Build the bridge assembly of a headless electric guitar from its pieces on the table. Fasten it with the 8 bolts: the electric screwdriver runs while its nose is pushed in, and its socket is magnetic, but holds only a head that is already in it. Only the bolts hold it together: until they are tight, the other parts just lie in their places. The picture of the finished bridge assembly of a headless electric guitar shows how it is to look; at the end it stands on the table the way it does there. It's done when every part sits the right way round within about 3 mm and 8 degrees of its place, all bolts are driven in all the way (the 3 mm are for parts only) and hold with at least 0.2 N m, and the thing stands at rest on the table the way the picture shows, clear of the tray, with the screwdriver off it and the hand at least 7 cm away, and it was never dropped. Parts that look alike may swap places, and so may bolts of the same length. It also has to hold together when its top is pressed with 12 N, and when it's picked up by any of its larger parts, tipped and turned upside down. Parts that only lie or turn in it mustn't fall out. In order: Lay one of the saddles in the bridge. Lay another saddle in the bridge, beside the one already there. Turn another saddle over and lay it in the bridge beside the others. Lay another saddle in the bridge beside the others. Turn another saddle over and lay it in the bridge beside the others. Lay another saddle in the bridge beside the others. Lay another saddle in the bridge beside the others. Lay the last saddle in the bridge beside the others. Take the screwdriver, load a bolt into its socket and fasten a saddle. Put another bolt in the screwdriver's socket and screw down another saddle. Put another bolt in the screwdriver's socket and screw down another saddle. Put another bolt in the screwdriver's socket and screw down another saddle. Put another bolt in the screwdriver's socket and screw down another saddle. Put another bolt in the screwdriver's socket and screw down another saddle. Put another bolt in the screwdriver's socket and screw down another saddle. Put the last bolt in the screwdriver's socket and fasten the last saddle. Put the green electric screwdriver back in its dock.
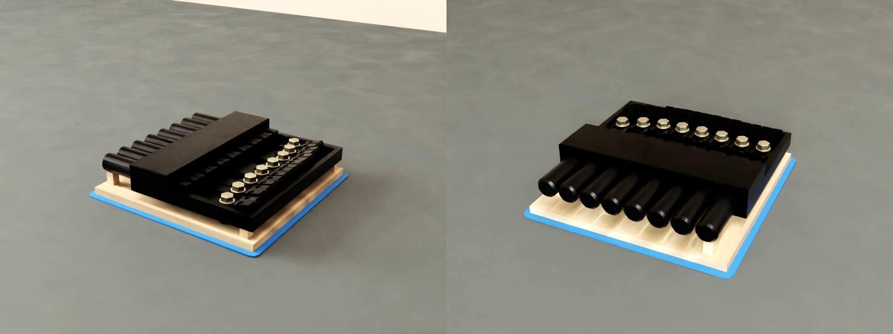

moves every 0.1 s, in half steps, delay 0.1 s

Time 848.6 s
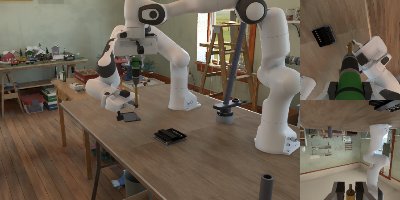C517 R481615579584524452550500587012e476539699 L481565580499600499404499472035e601507565

hold
hold
R494500504
R488502508
R481506517504500502500 L502496502
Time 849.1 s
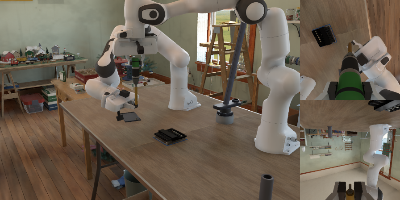C517 R480615580584524452550500587012e476539699 L481564580499600499404499472035e601507565

R483512529512500504500 L504494502
R484520547526502509500 L514498509
R489530562538504512500 L525508517
R497538578549506516500 L541524528
